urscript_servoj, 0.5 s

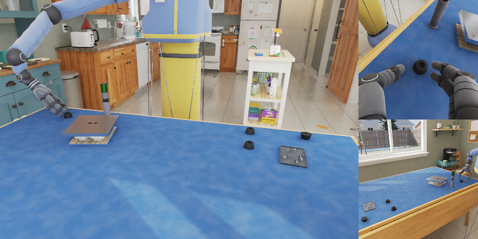R joints 61 58 -90 69 -66 36 71, 677 -467 41, -18 65 -74, 90 41 14, 65, tips 0 -45 177, 15 42 178, -15 42 178. Torso joints 859. Base. Camera 1788 510 522, -89 -24 -38, -26 96 0
servoj([1.0571, 1.0068, -1.5658, 1.2054, -1.1506, 0.6335, 1.2419])
rq_move(147)
set_thumb([0.000, -0.045, 0.177])
set_index([0.015, 0.042, 0.178])
set_middle([-0.015, 0.042, 0.178])
set_torso([0.859])
set_base([0.000, 0.000, 0.0000])

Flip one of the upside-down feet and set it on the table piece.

servoj([1.0879, 1.0790, -1.5380, 1.4937, -1.1080, 0.1922, 1.4928])
set_base([0.000, 0.000, -0.0001])
